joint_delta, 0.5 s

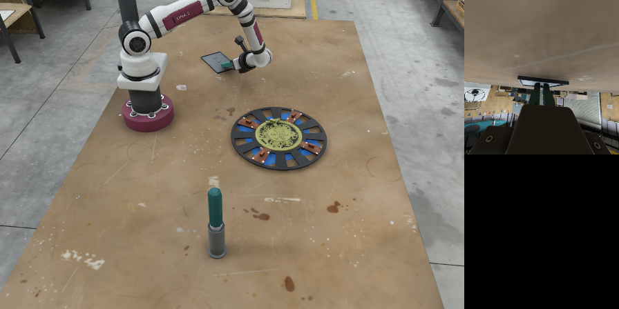R joints -27 66 91 39 81 0, 227 344 779, -61 61 -50, -71 -70 0, 6. Camera 385 -996 1563, -7 72 -69, 100 10 0

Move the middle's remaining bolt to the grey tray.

R500499501501499500505
